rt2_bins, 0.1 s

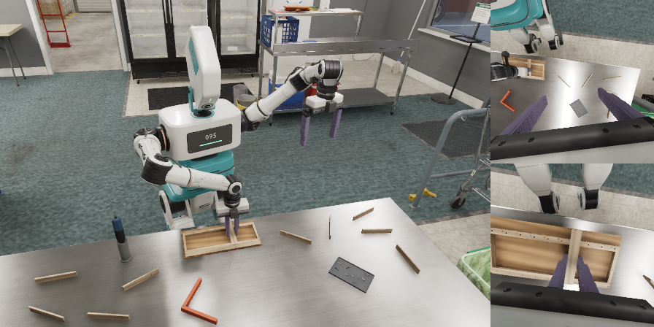R 367 -11 30, 0 1 -100, 26 97 0, 23. L 459 298 458, 0 0 -100, 0 100 0, 128. Base. Camera 1246 -464 1035, -72 42 -55, 48 87 3

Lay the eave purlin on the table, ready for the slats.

0 128 128 127 128 128 128 254 128 128 128 128 128 128 0 128 128 128
